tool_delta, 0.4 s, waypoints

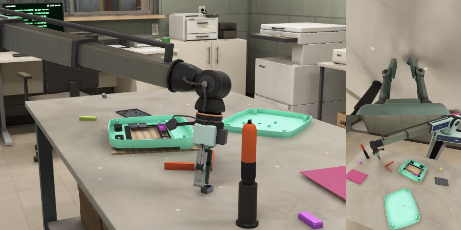R 65 433 1141, -12 98 -14, 31 17 93, 34. Base. Camera 473, 0 23 97, 100 1 0

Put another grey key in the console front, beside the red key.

R497508498492495440500
